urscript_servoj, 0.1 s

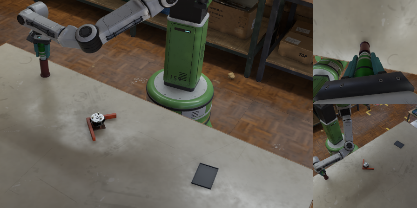R joints 34 66 79 73 -64 -93 62, 484 -533 121, 0 0 -100, 24 -97 0, 37. Torso joints 451. Base. Camera 2048 590 1349, -74 -25 -63, -36 93 5
servoj([0.5888, 1.1519, 1.3856, 1.2745, -1.1159, -1.6148, 1.0807])
rq_move(154)
set_torso([0.451])
set_base([0.000, 0.000, 0.0000])

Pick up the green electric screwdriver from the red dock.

servoj([0.5877, 1.1619, 1.3779, 1.2845, -1.1230, -1.6288, 1.0754])
rq_move(181)
